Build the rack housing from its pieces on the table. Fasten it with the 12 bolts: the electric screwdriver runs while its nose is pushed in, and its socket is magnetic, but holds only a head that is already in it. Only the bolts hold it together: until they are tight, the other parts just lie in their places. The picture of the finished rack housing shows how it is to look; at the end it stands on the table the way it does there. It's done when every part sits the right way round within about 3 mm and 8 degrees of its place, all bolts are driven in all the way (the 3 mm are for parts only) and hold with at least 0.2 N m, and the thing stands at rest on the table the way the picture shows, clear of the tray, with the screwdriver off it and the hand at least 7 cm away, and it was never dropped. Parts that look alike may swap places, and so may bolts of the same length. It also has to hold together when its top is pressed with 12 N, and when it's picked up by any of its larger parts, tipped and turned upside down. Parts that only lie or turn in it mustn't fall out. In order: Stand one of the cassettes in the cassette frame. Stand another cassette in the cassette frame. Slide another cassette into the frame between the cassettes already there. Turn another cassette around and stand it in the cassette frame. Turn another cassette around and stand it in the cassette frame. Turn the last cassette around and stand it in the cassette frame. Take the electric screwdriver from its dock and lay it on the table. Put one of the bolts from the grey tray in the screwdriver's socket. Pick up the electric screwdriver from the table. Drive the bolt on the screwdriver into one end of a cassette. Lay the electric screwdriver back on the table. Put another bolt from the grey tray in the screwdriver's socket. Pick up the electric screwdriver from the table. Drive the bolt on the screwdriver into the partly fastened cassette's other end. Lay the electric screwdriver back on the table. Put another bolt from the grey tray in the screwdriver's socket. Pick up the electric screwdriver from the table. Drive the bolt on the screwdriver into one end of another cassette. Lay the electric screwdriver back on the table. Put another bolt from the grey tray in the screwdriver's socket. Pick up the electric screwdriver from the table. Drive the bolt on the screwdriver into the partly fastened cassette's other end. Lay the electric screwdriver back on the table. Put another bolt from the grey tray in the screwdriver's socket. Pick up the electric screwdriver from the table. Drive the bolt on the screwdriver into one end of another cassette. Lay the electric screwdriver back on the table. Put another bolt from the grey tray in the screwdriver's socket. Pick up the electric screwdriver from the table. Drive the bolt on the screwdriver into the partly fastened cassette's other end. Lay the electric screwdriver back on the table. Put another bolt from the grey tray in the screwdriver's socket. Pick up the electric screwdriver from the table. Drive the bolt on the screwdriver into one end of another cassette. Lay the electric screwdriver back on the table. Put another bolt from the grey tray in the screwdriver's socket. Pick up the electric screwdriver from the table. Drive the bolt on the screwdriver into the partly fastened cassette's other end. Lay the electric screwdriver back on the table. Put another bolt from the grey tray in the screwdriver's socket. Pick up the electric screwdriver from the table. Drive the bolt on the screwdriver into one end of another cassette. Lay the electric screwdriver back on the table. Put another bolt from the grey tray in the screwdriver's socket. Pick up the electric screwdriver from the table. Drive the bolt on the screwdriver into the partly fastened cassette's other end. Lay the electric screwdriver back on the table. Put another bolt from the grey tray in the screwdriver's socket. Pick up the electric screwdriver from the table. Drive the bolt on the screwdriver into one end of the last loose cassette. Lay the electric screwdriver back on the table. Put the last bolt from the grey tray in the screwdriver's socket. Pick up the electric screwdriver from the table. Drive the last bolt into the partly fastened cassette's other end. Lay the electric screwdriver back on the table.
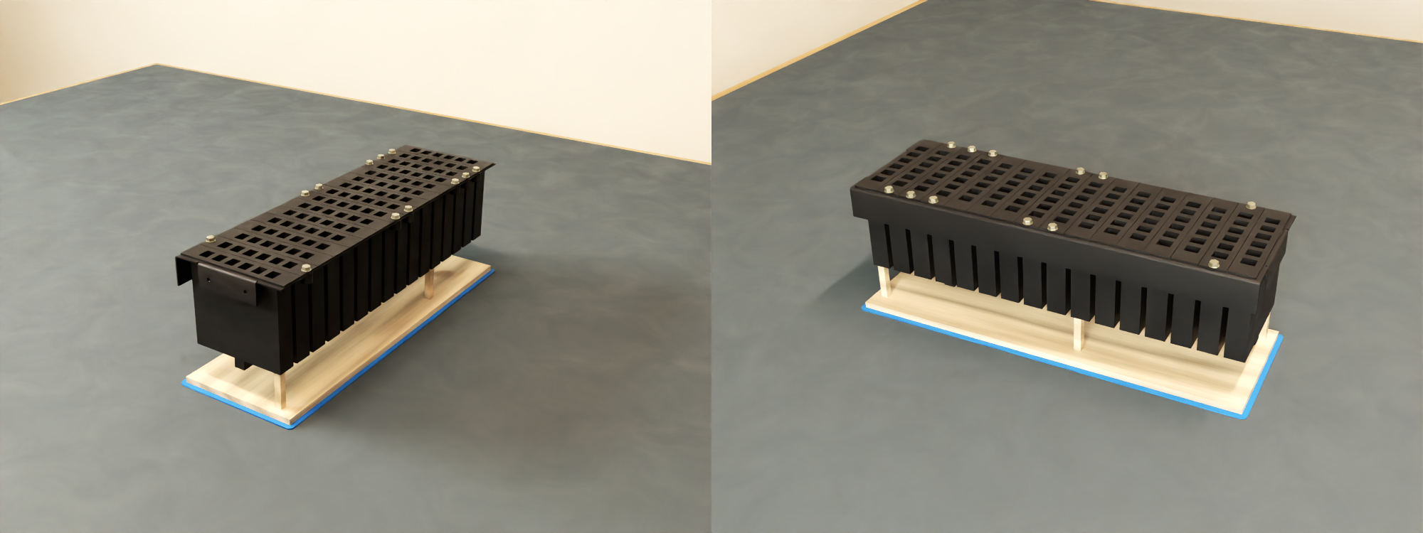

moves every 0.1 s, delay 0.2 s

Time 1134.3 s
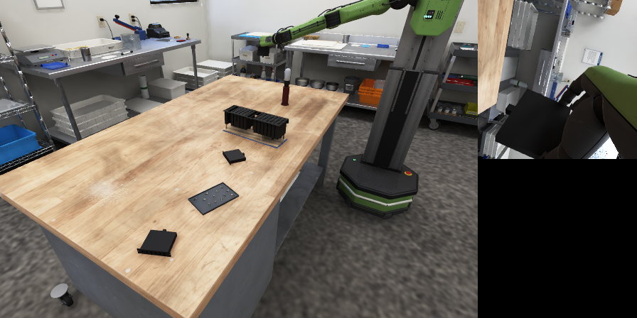C533 R541580723498540592400493500049t516503625i515590625m506545563r490543556e636537686

B556500500
B554500500
B547500500
B535500500
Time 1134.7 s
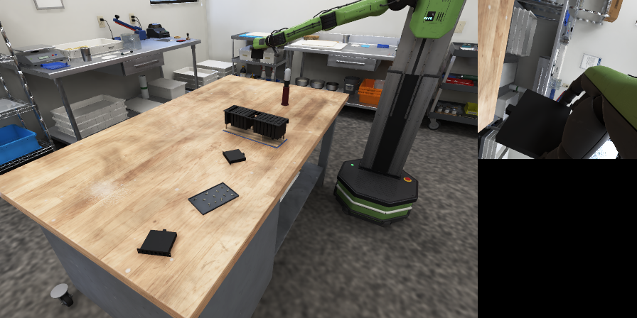C533 R529580702498539592400494500049t516503625i515590625m506545563r490543556e626537667

B520500500
B506500502
R501498498499499500500 B499500510
R499497487499497500500 B499500522
